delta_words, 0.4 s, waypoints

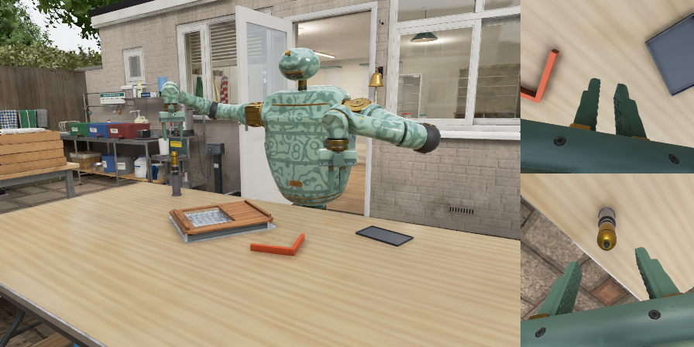R -409 146 1683, -1 100 0, -90 -1 -43, 62. L 229 260 1081, 0 100 0, 100 0 -9, 18. Base. Camera 1182, 0 19 98, 100 2 0

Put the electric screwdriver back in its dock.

done
